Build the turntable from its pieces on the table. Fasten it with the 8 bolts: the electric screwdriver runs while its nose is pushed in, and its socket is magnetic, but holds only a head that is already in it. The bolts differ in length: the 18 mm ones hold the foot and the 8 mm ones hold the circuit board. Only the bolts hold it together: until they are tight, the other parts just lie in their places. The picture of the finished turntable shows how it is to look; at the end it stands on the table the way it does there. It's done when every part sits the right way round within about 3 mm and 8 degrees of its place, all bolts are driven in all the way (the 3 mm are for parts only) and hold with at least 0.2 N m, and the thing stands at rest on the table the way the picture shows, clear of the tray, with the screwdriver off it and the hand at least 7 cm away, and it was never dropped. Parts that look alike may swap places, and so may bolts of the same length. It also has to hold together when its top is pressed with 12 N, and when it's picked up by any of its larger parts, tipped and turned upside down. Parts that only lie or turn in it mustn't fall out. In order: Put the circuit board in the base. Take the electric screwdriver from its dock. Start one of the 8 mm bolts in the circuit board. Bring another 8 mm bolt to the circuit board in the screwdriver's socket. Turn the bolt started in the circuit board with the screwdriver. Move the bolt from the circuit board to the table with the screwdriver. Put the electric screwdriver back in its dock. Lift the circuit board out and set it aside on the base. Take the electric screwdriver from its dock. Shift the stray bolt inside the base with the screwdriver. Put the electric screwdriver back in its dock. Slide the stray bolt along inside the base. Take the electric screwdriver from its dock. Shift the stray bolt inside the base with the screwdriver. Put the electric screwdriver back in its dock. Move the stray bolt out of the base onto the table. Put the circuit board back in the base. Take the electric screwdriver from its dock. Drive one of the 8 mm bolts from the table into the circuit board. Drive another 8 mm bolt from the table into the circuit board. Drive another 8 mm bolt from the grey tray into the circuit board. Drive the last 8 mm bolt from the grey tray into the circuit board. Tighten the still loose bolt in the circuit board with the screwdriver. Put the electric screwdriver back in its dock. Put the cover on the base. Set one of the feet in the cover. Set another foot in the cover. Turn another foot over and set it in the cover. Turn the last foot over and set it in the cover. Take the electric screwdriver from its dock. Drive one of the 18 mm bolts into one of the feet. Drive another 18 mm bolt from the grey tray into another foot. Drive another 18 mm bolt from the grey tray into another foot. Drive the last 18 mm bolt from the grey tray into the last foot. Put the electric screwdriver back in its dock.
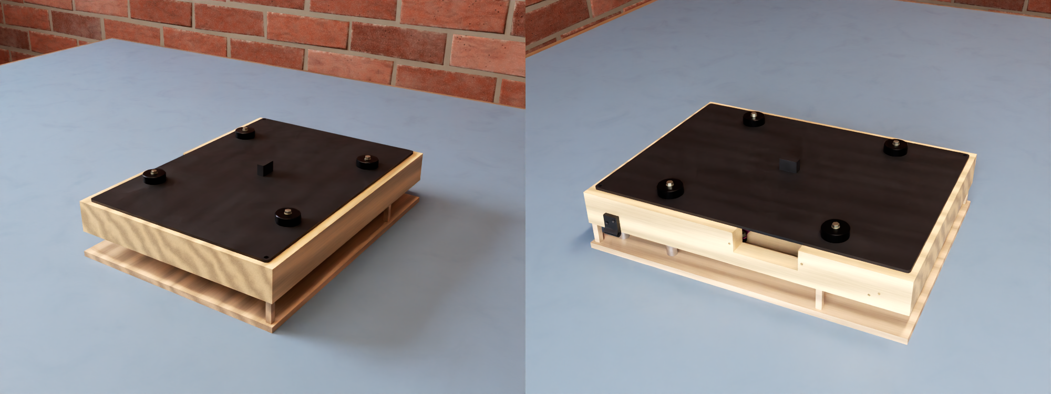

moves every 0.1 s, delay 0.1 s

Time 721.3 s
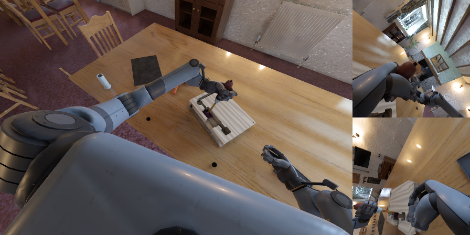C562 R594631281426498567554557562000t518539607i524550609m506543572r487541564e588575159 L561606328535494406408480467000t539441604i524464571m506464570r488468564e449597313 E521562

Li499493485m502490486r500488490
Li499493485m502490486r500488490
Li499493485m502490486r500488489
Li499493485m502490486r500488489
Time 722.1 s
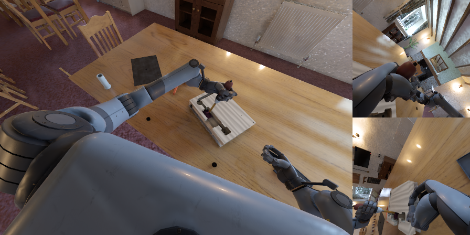C562 R594631281426498567554557562000t518539607i524550609m506543572r487541564e588575159 L560606328534494406407482467000t539441604i524464571m506464570r488468564e448598312 E521562

L497500498501499497500i499493485m502490486r500488490
L496500498501500498500i499493485m502490486r500488490
L496500498501500498500i499493485m502490486r500488490
L497500499501500497500i499493485m502491485r500488489
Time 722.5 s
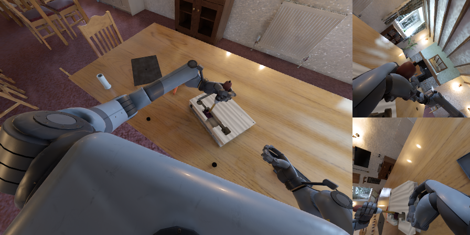C562 R594631281426498567554557562000t518539607i524550609m506543572r487541564e588575159 L559606327534495406407486466000t539441604i524464571m506464570r488468565e447599311 E521562

L497500499501500497500i499493485m502491485r500488489
L498500499i499493485m502490486r500488489
L499498499i499493485m502490486r500488490
L500498499500500499500i499493485m502490486r500488490
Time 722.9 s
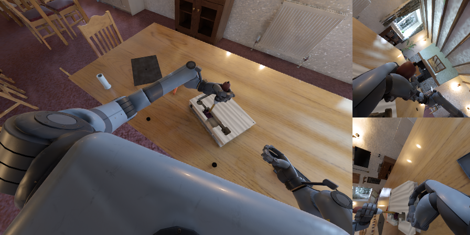C562 R594630281426498567554557562000t518539607i524550609m506543572r487541564e588575159 L558606327534495406407488466000t539441604i524464571m506465570r488469564e447600310 E521562

Li499493485m502490486r500488490
Li499493485m502490486r500488490
L500499500501500500500i499493485m502490486r500488490
Li499493485m502490486r500488490
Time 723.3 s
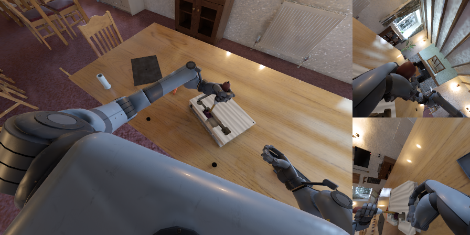C562 R594631281426498567554557562000t518539607i524550609m506543572r487541564e588575159 L558606327534494406406489466000t539441604i524464571m506465570r488469564e447600310 E521562

Li499493485m502490486r500488490
Li499493485m502490486r500488490
Li499493485m502490486r500488490
L500498500i499493485m502490486r500488490
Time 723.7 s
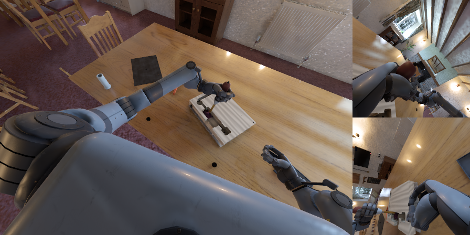C562 R594631281426498567554557562000t518539607i524550609m506543572r487541564e588575159 L558606327535494406407489466000t539441604i524464571m506465570r488469564e447600310 E521562

L500496500i499493485m502490486r500488490
L499494500502500499500i499493485m502490486r500488490
L498492499i499493485m502490486r500488490
L496490497502500497500i499493485m502490486r500488490e493498501
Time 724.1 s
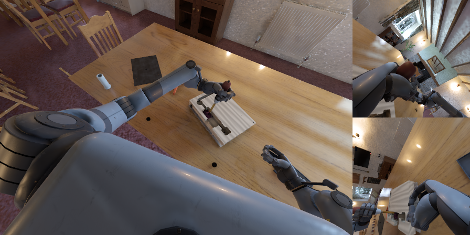C562 R594631281426498567554557562000t518539607i524550609m506543572r487541564e588575159 L558604326535495406407490466000t539441604i524464571m506465570r488468564e446600310 E521562

L493489494503501495500i499493485m502490486r500488490
L490489492504501494500i499493485m502490486r500488490
L489488492504500494500i499493485m502490486r500488490
L491489493504500495500i499493485m502490487r500488490
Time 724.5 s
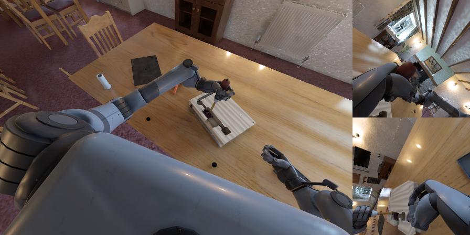C562 R594631281426498567554557562000t518539607i524550609m506543572r487541564e588575159 L554599324534496406406500466000t539441604i524464571m506465570r488468564e442600308 E521562

L494491495503500497500i499493485m502490487r500488490
L497495497i499493485m502490487r500488490
Li499493485m502490486r500488490
Li499493485m502490486r500488490
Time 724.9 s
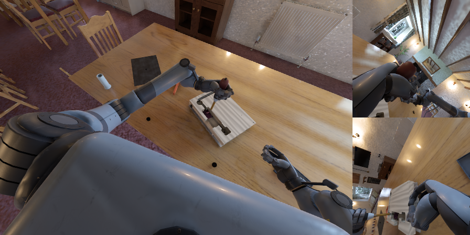C562 R594631281426498567554557562000t518539607i524550609m506543572r487541564e588575159 L552597322534497406406503466000t539441604i524464571m506465570r488468565e440601308 E521562

Li499493485m502490486r500488490
Li499493485m502490486r500488490
Li499493485m502490486r500488490
Li499493485m502490486r500488490
Li499493485m502490486r500488490
Li499493485m502490486r500488490
Li499493485m502490486r500488490
Li499493485m502490486r500488490
Li499493485m502490486r500488490
Li499493485m502490486r500488490
Li499493485m502490486r500488489
Li499493485m502490486r500488489
Li499493485m502490486r500488489
Li499493485m502490486r500488490
Li499493485m502490486r500488490
Li499493485m502490486r500488490
Li499493485m502490486r500488490
Li499493485m502490486r500488490
Li499493485m502490486r500488490
Li499493485m502490486r500488490
Li499493485m502490486r500488490
Li499493485m502490486r500488490
Li499493485m502490486r500488489
Li499493485m502490486r500488489
Li499493485m502490486r500488489
Li499493485m502490486r500488490
Li499493485m502490486r500488490
Li499493485m502490486r500488490
Li499493485m502490486r500488490
Li499493485m502490486r500488490
Li499493485m502490486r500488490
Li499493485m502490486r500488490
Li499493485m502490486r500488490
Li499493485m502490486r500488490
Li499493485m502490486r500488489
Li499493485m502490486r500488489
Li499493485m502490486r500488489
Li499493485m502490486r500488490
Li499493485m502490486r500488490
Li499493485m502490486r500488490
Li499493485m502490486r500488490
Li499493485m502490486r500488490
Li499493485m502490486r500488490
Li499493485m502490486r500488490
Li499493485m502490486r500488490
Li499493485m502490486r500488489
Li499493485m502490486r500488489
Li499493485m502490486r500488490
Li499493485m502490486r500488490
Li499493485m502490486r500488490
Li499493485m502490486r500488490
Li499493485m502490486r500488490
Li499493485m502490486r500488490
Li499493485m502490486r500488489
Li499493485m502490486r501488489
Li499493485m502490486r501488490
Li499493485m502490486r500488490
Li499493485m502490486r500488490
Li499493485m502490486r500488490
Li499493485m502490486r500488490
Li499493485m502490486r501488490
Li499493484m502490486r501488489
Li499493484m502490486r501488489
Li499493485m502490486r501488490
Li499493485m502490486r500488490
Li499493485m502490486r500488490
Li499493485m502490486r501488490
Li499493485m502490486r501488490
Li499493485m502490486r501488490
Li499493485m502490486r501488490
Li499493485m502490486r501488489
Li499493485m502490486r501488489
Li499493485m502490486r501488490
Li499493485m502490486r501488490
Li499493485m502490486r501488490
Li499493484m502490486r501488490
Li499493484m502490486r501488490
Li499493485m502490486r501488490
Li499493485m502490486r501488490
Li499493485m502490486r501488489
Li499493485m502490486r501488489
Li499493485m502490486r501488490
Li499493485m502490486r501488490
Li499493485m502490486r501488490
Li499493485m502490486r501488490
Li499493485m502490486r501488490
Li499493485m502490486r501488490
Li499493484m502490486r501488490
Li499493484m502490486r501488489
Li499493485m502490486r501488489
Li499493485m502490486r501488490
Li499493485m502490486r501488490
Li499493485m502490486r501488490
Li499493485m502490486r501488490
Li499493485m502490486r501488490
Li499493485m502490486r501488490
Li499493485m502490486r501488490
Li499493485m502490486r501488489
Li499493484m502490486r501488489
Li499493484m502490486r501488490
Li499493485m502490486r501488490
Li499493485m502490486r501488490
Li499493485m502490486r501488490
Li499493485m502490486r501488490
Li499493485m502490486r501488490
Li499493485m502490486r501488490
Li499493485m502490486r501488490
Li499493485m502490486r501488489
Li499493485m502490486r501488489
Li499493485m502490486r501488490
Li499493485m502490486r501488490
Li499493485m502490486r501488490
Li499493485m502490486r501488490
Li499493485m502490486r501488490
Li499493484m502490486r501488490
Li499493484m502490486r501488490
Li499493485m502490486r501488489
Li499493485m502490486r501488489
Li499493485m502490486r501488490
Li499493485m502490486r501488490
Li499493485m502490486r501488490
Li499493485m502490486r501488490
Li499493485m502490486r501488490
Li499493485m502490486r501488490
Li499493485m502490486r501488490
Li499493485m502490486r501488490
Li499493484m502490486r501488489
Li499493484m502490486r501488489
Li499493485m502490486r501488490
Li499493485m502490486r501488490
Li499493485m502490486r501488490
Li499493485m502490486r501488490
Li499493485m502490486r501488490
Li499493485m502490486r501488490
Li499493485m502490486r501488490
Li499493485m502490486r501488489
Li499493485m502490486r501488489
Li499493485m502490486r501488490
Li499493485m502490486r501488490
Li499493485m502490486r501488490
Li499493485m502490486r501488490
Li499493485m502490486r501488490
Li499493484m502490486r501488490
Li499493484m502490486r501488490
Li499493485m502490486r501488490
Li499493485m502490486r501488489
Li499493485m502490486r501488489
Li499493485m502490486r501488490
Li499493485m502490486r501488490
Li499493485m502490486r501488490
Li499493485m502490486r501488490
Li499493485m502490486r501488490
Li499493485m502490486r501488490
Li499493485m502490486r501488490
Li499493484m502490486r501488490
Li499493484m502490486r501488489
Li499493485m502490486r501488489
Li499493485m502490486r501488490
Li499493485m502490486r501488490
Li499493485m502490486r501488490
Li499493485m502490486r501488490
Li499493485m502490486r501488490
Li499493485m502490486r501488490
Li499493485m502490486r501488490
Li499493485m502490486r501488489
Li499493485m502490486r501488489
Li499493485m502490486r501488490
Li499493485m502490486r501488490
Li499493485m502490486r501488490
Li499493485m502490486r501488490
Li499493485m502490486r501488490
Li499493484m502490486r501488490
Li499493484m502490486r501488490
Li499493485m502490486r501488490
Li499493485m502490486r501488490
Li499493485m502490486r501488489
Li499493485m502490486r501488489
Li499493485m502490486r501488489
Li499493485m502490486r501488490
Li499493485m502490486r501488490
Li499493485m502490486r501488490
Li499493485m502490486r501488490
Li499493485m502490486r501488490
Li499493485m502490486r501488490
Li499493485m502490486r501488490
Li499493484m502490486r501488490
Li499493484m502490486r501488490
Li499493485m502490486r501488490
Li499493485m502490486r501488490
Li499493485m502490486r501488489
Li499493485m502490486r501488489
Li499493485m502490486r501488490
Li499493485m502490486r501488490
Li499493485m502490486r501488490
Li499493485m502490486r501488490
Li499493485m502490486r501488490
Li499493485m502490486r501488490
Li499493485m502490486r501488490
Li499493484m502490486r501488490
Li499493484m502490486r501488489
Li499493485m502490486r501488489
Li499493485m502490486r501488490
Li499493485m502490486r501488490
Li499493485m502490486r501488490
Li499493485m502490486r501488490
Li499493485m502490486r501488490
Li499493485m502490486r501488490
Li499493485m502490486r501488490
Li499493485m502490486r501488490
Li499493485m502490486r501488489
Li499493485m502490486r501488489
Li499493485m502490486r501488490
Li499493485m502490486r501488490
Li499493485m502490486r501488490
Li499493485m502490486r501488490
Li499493485m502490486r501488490
Li499493484m502490486r501488490
Li499493484m502490486r501488490
Li499493485m502490486r501488490
Li499493485m502490486r501488490
Li499493485m502490486r501488489
Li499493485m502490486r501488489
Li499493485m502490486r501488490
Li499493485m502490486r501488490
Li499493485m502490486r501488490
Li499493485m502490486r501488490
Li499493485m502490486r501488490
Li499493485m502490486r501488490
Li499493484m502490486r501488490
Li499493484m502490486r501488489
Li499493485m502490486r501488489
Li499493485m502490486r501488490
Li499493485m502490486r501488490
Li499493485m502490486r501488490
Li499493485m502490486r501488490
Li499493485m502490486r501488490
Li499493485m502490486r501488490
Li499493485m502490486r501488490
Li499493485m502490486r501488490
Li499493485m502490486r501488490
Li499493485m502490486r501488489
Li499493485m502490486r501488489
Li499493485m502490486r501488490
Li499493485m502490486r501488490
Li499493485m502490486r501488490
Li499493485m502490486r501488490
Li499493484m502490486r501488490
Li499493484m502490486r501488490
Li499493485m502490486r501488490
Li499493485m502490486r501488490
Li499493485m502490486r501488490
Li499493485m502490486r501488489
Li499493485m502490486r501488489
Li499493485m502490486r501488490
Li499493485m502490486r501488490
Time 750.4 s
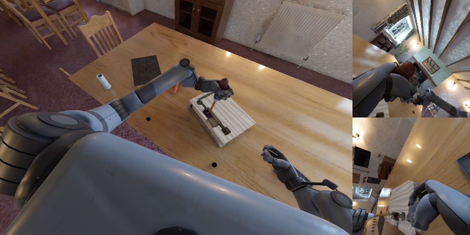C562 R594631281426498567554557562000t518539607i524550609m506543572r487541564e588575159 L552597322534497406406503466000t539441604i524464571m506465570r488469564e440601308 E521562

Li499493485m502490486r501488490
Li499493485m502490486r501488490
Li499493485m502490486r501488490
Li499493485m502490486r501488490
Li499493485m502490486r501488490
Li499493484m502490486r501488490
Li499493484m502490486r501488489
Li499493485m502490486r501488489
Li499493485m502490486r501488490
Li499493485m502490486r501488490
Li499493485m502490486r501488490
Li499493485m502490486r501488490
Li499493485m502490486r501488490
Li499493485m502490486r501488490
Li499493485m502490486r501488490
Li499493485m502490486r501488490
Li499493485m502490486r501488489
Li499493485m502490486r501488489
Li499493485m502490486r501488490
Li499493485m502490486r501488490
Li499493485m502490486r501488490
Li499493485m502490486r501488490
Li499493485m502490486r501488490
Li499493484m502490486r501488490
L500496499i499493484m502490486r501488490
L500491498i499493485m502490486r501488490
L501484495i499493485m502490486r501488490
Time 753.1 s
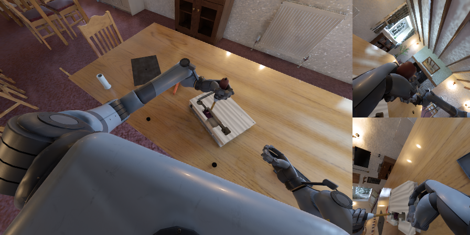C562 R594631281426498567554557562000t518539607i524550609m506543572r487541564e588575159 L552595322534497406406503466000t539441604i524464571m506465570r488468565e439601308 E521562

L504478491i499493485m502490486r501488489
L509476484i499493485m502490486r501488489
L514477478i499493485m502490486r501488490
L520480473i499493485m502490486r501488490
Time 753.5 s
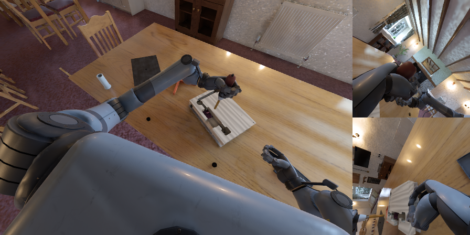C562 R594631281426498567554557562000t518539607i524550609m506543572r487541564e588575159 L556586315534497406406503466000t539441604i524464571m506465570r488468564e439600309 E521562

L526485469i499493485m502490486r501488490e511499504
L530486466i499493485m502490486r501488490
L530484466i499493485m502490486r501488490
L530483466i499493485m502490486r501488490e518495507
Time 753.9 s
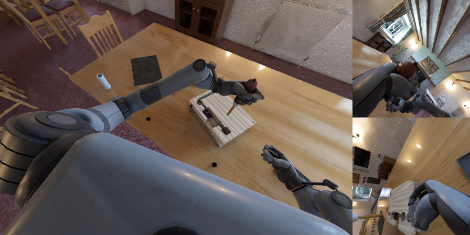C562 R594630281426498567554557562000t518539607i524550609m506543572r487541564e588575159 L568579301533497406406503467000t539441604i524464571m506465570r488468565e445599310 E521562

L530484467500499500500i499493485m502490486r501488490
L529483466i499493485m502490486r501488490
L529482465i499493485m502490486r501488489e523489510
R500502500502499501500 L529483466i499493485m502490486r501488489
